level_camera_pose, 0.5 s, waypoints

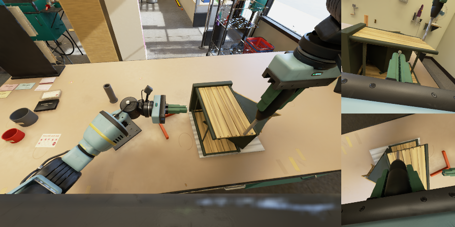R 248 242 217, 0 100 1, -99 0 -11, 36. L 52 398 332, 100 0 -2, -2 0 -100, 2. Base. Head 0 52. Camera 570, 0 79 62, 100 0 0
R562561304500600501401500489036 L513599333600500498498500400002 B500500500 E500500

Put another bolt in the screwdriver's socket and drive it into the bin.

R562560304500600501401500489026 L513600333600500498498500400000
